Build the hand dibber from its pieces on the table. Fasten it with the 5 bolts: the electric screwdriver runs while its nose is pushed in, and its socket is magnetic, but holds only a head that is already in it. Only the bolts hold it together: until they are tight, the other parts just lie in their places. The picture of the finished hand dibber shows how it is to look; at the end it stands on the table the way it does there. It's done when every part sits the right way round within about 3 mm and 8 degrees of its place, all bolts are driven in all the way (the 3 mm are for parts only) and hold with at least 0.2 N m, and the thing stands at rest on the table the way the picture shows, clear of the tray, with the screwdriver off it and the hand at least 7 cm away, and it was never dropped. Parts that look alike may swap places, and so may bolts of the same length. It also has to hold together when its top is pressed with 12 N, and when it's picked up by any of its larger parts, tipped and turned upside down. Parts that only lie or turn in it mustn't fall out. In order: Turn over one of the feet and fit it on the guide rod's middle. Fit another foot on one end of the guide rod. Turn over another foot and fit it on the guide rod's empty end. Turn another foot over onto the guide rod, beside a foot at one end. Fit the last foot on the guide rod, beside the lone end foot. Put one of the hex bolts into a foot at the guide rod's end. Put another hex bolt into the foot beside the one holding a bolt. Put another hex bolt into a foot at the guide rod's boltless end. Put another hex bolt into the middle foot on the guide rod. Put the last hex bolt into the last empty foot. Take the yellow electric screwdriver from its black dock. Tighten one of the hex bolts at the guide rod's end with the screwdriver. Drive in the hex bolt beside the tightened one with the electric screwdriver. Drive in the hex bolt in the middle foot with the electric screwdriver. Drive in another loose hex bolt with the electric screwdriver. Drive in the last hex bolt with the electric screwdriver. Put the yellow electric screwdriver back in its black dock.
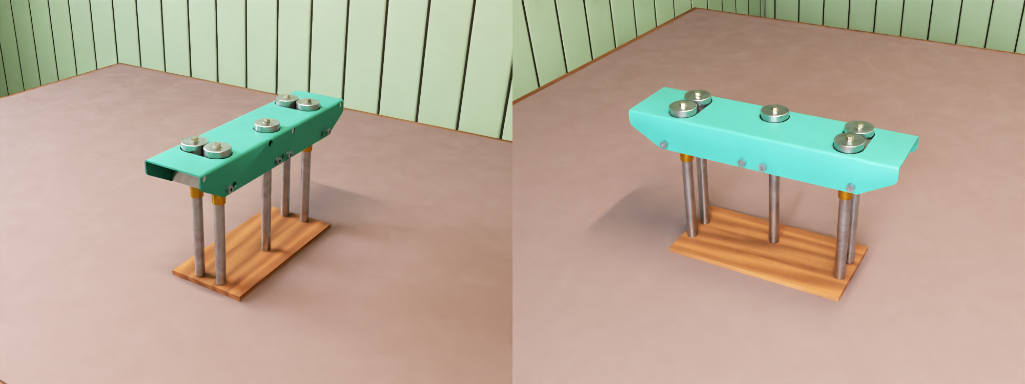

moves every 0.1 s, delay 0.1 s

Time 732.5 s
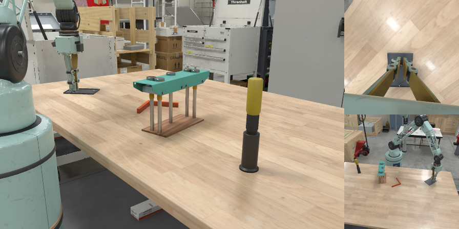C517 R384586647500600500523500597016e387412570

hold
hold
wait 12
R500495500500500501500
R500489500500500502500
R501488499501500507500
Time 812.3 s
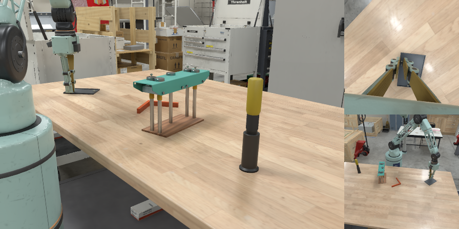C517 R383585636500600500514500599013e386406565

hold
hold
hold
hold
hold
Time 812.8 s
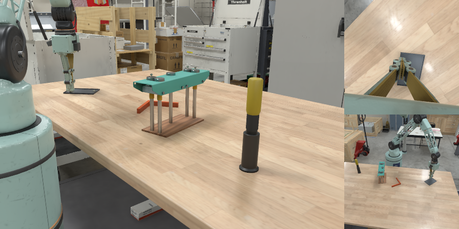C517 R383584636500600500514500599000e387406564

hold
R500500500
hold
hold
hold
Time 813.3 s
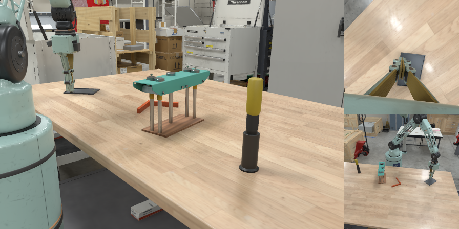C517 R383584636500600500514500599000e386406565

hold
R500500500500500500515
hold
hold
hold
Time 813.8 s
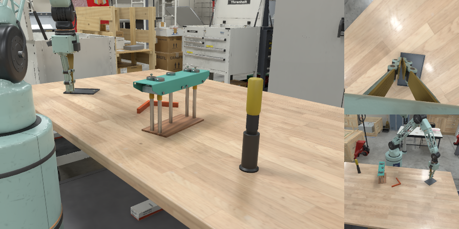C517 R383584636500600500514500599012e387406564

hold
hold
hold
hold
hold
hold
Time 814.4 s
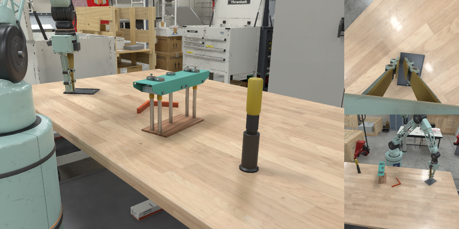C517 R383584636500600500514500599015e387406564

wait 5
R500499500500500500503
R500493500500500500503
R500491500500500500503
R501494500500500500496
R501500500
